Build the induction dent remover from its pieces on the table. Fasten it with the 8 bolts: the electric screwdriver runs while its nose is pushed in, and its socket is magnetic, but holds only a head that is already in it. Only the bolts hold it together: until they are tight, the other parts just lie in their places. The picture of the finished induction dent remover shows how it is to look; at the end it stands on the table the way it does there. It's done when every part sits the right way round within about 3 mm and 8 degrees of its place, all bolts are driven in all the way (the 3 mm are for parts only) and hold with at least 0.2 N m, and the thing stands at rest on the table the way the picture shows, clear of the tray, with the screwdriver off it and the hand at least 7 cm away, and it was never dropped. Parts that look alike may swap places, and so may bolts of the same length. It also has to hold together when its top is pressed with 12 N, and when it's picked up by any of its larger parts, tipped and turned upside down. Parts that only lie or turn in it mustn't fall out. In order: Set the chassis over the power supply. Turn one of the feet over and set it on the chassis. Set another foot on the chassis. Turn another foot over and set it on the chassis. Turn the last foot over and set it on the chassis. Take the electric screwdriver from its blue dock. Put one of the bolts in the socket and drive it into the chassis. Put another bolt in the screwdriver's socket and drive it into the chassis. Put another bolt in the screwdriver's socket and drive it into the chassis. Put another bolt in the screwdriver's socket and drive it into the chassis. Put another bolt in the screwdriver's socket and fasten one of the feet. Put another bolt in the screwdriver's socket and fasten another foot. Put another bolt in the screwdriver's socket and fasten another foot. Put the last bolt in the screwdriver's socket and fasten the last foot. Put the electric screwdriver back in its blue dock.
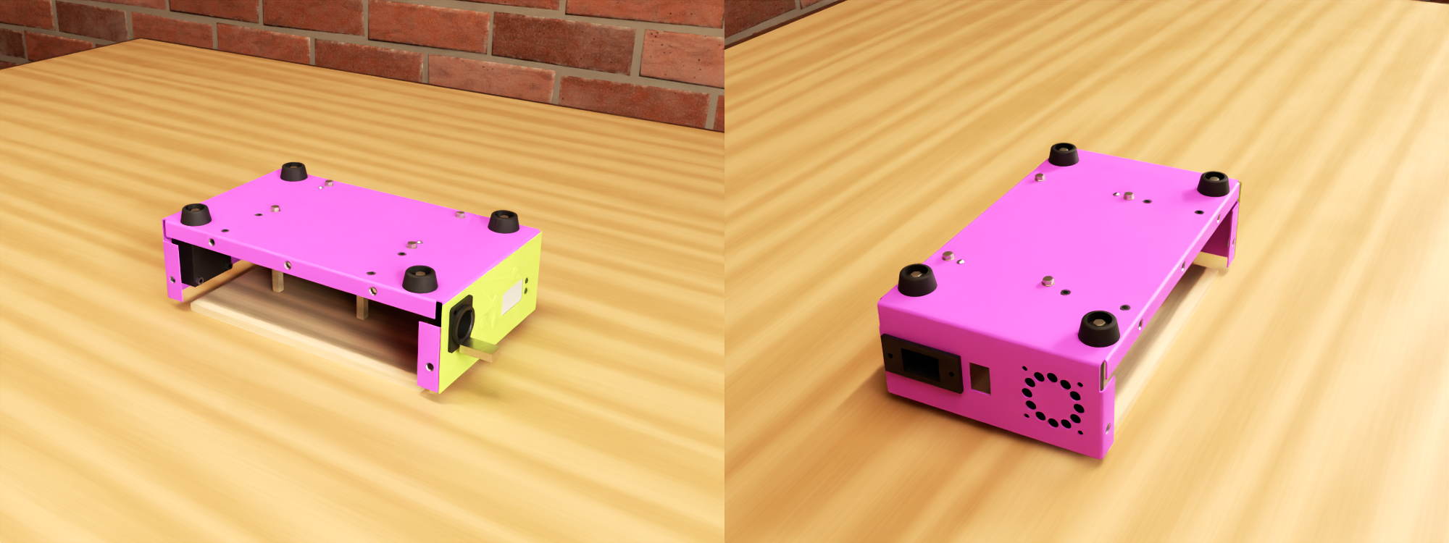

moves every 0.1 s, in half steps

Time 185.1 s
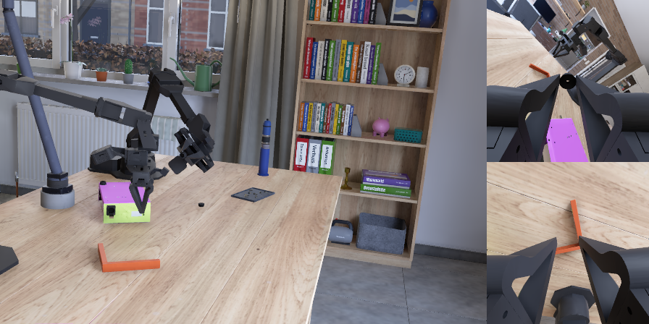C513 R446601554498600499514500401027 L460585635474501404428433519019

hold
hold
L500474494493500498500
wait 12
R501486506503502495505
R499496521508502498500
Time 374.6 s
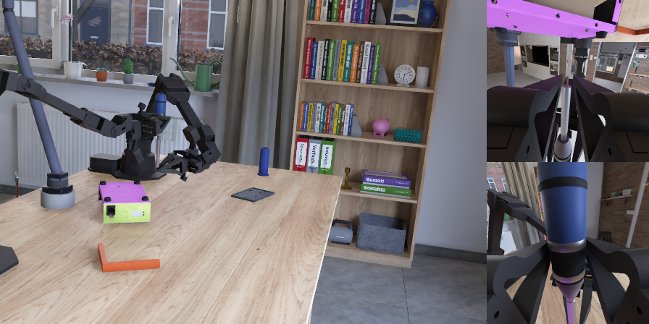C513 R446561662561493579579501439034 L440601655425513435565495424013

R500458494 L512470505493500496500
L517464510492502492500
L521460517490504484500
R494466500 L524450521485510475500
R484474508509496494500 L523438525479516466500
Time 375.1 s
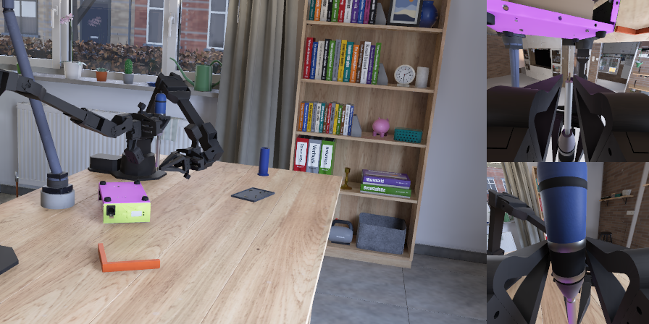C513 R446561661561492579579501439034 L442600658424517438562491422013

R468486522507492494500 L515432527476524454500
R452502541507488494500 L503432528474532445500
R438512550507484496500 L490440527476540436500
R429516553507482496500 L482454527477548432500
R433516546507484496500 L477472522481552431500
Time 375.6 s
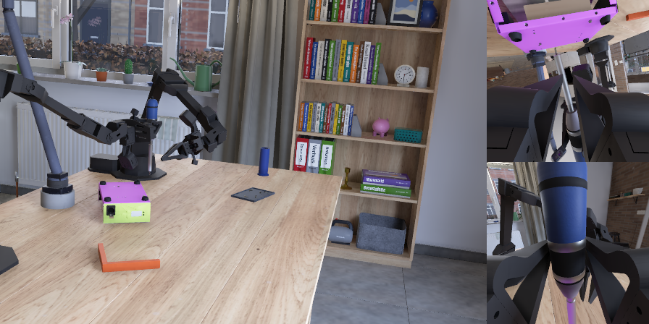C513 R438567669555492583584501445034 L441595664420538454533464413013

R442512533507488496500 L476492518485552432500
R458508521 L481510515489548439500
R469504510507496496500 L488524511493542448500
R481500505 L496524507494534460500
R486494501 L500516502496524468500
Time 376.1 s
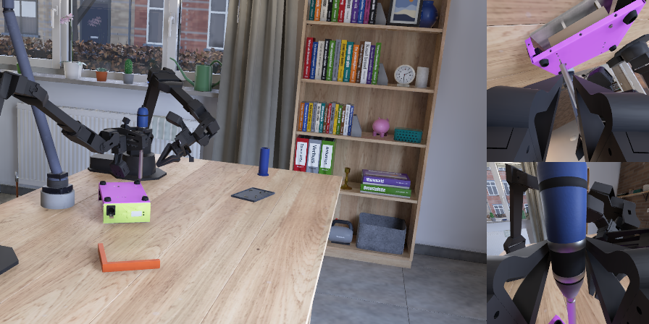C513 R431574672551491586586501449034 L438601668427563476492457410013

R490488500 L501506498495516479500
R492484500
L502490493
hold
hold
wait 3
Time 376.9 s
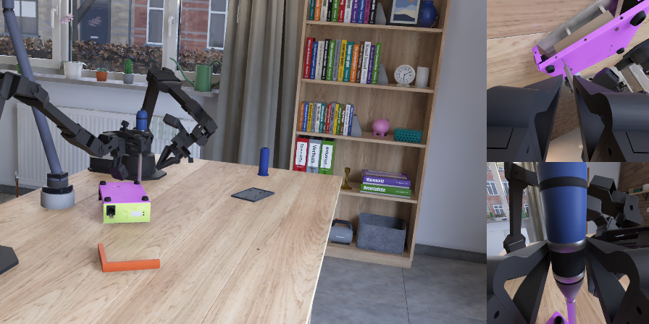C513 R430576672551491586586502449034 L438603668429568479486458411013

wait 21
R492472502
hold
R490474502
R492476502
R492478502
hold
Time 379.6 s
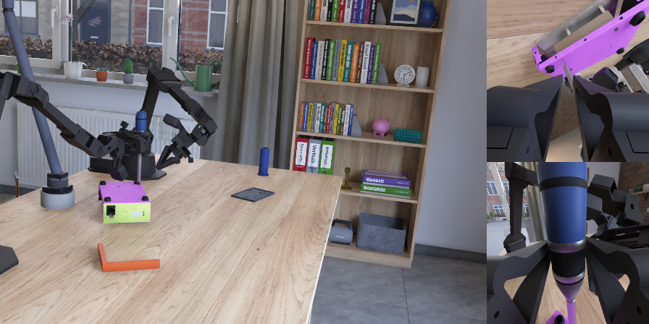C513 R430576672551491585586502449034 L438603668429568479486458411013

R494478501
R495478503
R495478503
R495478503
hold
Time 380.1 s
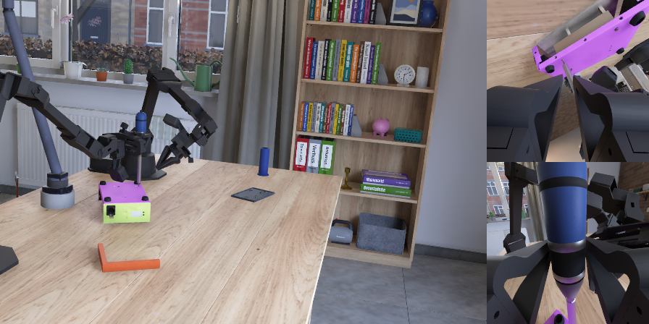C513 R430577672551491585586502449034 L438603668429568479486458411013

hold
hold
hold
hold
hold
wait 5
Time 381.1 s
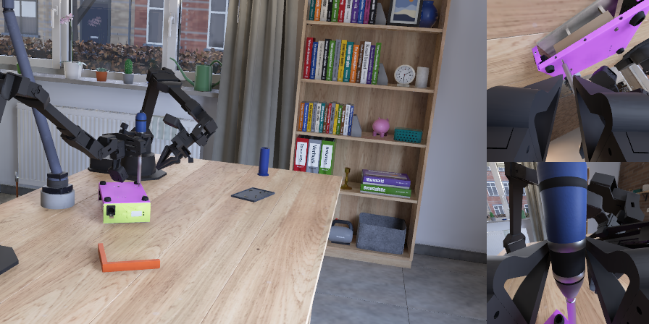C513 R430577672551491585586501449034 L438603668429568479486458411013

hold
hold
hold
hold
hold
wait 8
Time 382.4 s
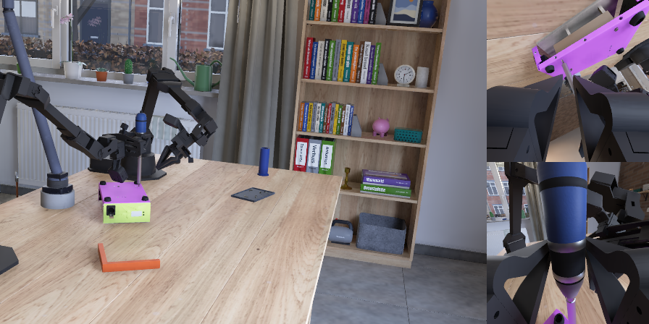C513 R430578672551491585586501449034 L438603668430568479486458411013

hold
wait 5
R492462500507500494500
R491450496509500494500
R489446497
R491446496511498493500
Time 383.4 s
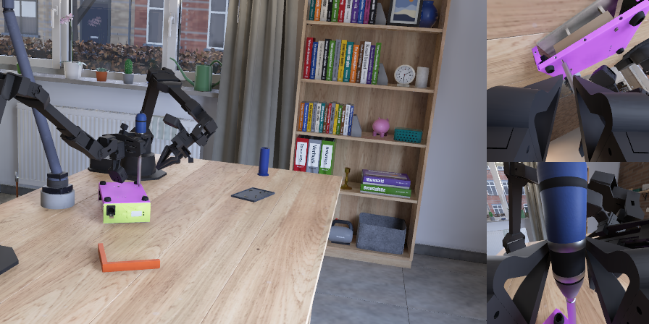C513 R430578672552491585586501448034 L438603668430568479486458411013

R489444497
hold
R492450500
R495456505
R498458507
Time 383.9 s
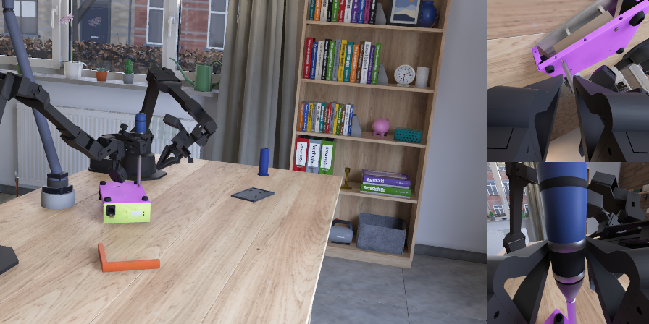C513 R430578672551491585586501449034 L438603668430568479486458411013

R498460509
hold
R498458509
R495452505
R492446500
R489444499
hold
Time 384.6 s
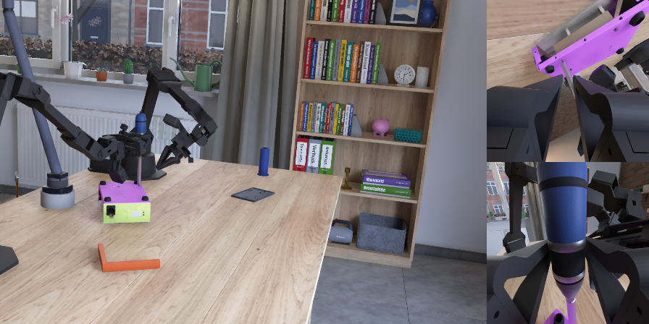C513 R430578672551491585586501449034 L438603668430568479486458411013

hold
hold
hold
hold
hold
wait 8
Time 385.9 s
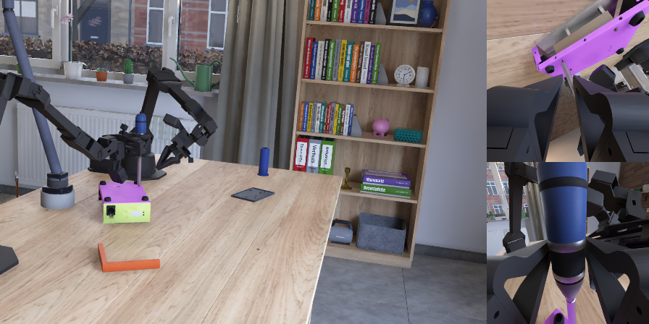C513 R430578672551491585586501449034 L438603668430568479486458411013

hold
hold
hold
hold
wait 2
L500486494495500497503
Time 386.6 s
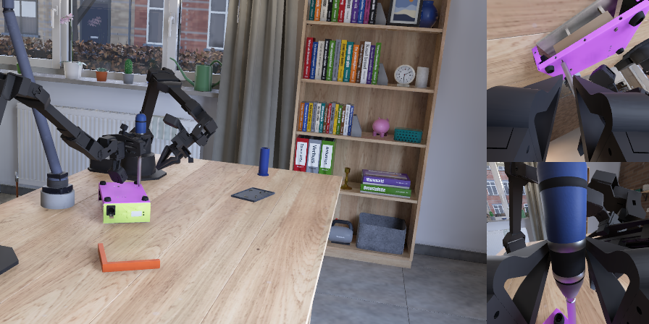C513 R430578672551491585586501449034 L438603668430568479485458411013

R489444499 L511490495497500495500
R489446499 L524494498496498491495
L548502502498496484500
R489448499 L572512509499494478494
R490456500509498494500 L599522518501492471500
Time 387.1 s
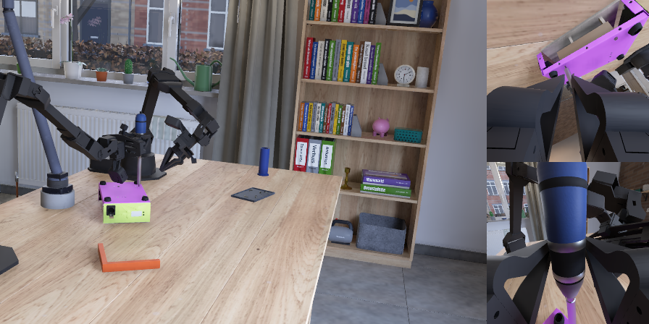C513 R430578672551491585586501449034 L442605669434572479484459410008

R493466504507498496500 L620530528501490463500
R493476506505498497500 L635534538504490458500
R495486505504498499500 L645532546505490453500
R495496505500498500500 L649528552509492452500
R495502505 L652524557509494452500
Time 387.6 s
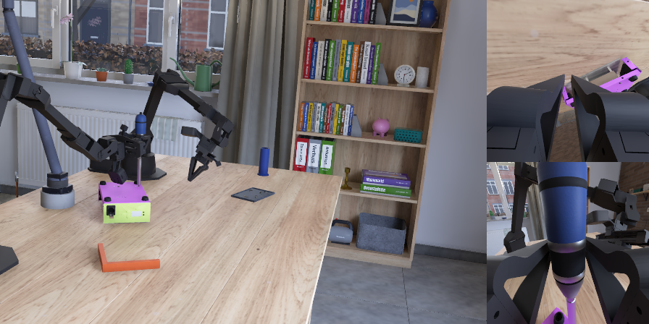C513 R430579672551491586586501449034 L466614677455587481480469407008

R495510505499500502500 L651520561511494454500
R495520505495500503500 L649514570511494454500
R495522505 L649508576514496455500
L648504583514496455500
L640502583514498457500
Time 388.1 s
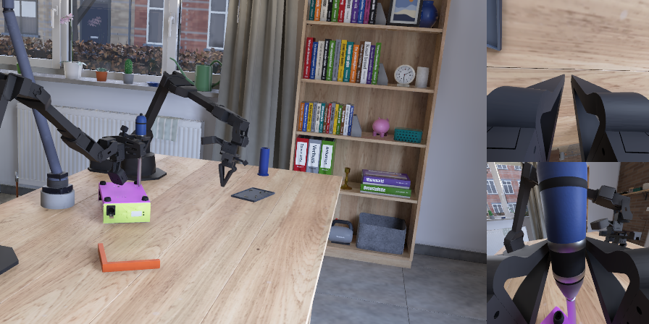C513 R430580672551492585586501449034 L493620692481598490477485404008

L629502581515498459500
L607504572512500466500
L584510564512500474500
L559514547508500482500
L541516533505500486500
